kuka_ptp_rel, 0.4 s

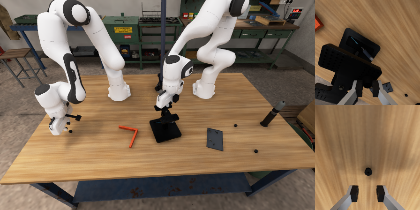R joints -57 16 17 147 -16 18 65, 414 -622 66, 0 0 -100, 100 1 0, 32. L joints 29 0 20 142 -2 38 95, 373 10 190, 1 2 -100, -71 70 1, 17. Camera 991 -105 770, -72 5 -69, 6 100 1

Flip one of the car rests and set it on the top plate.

L: PTP_REL {A1 0.01, A2 -0.06, A3 -0.01, A4 -0.04, A5 0.00, A6 0.11, A7 0.00}
L: GRIP(27.5)
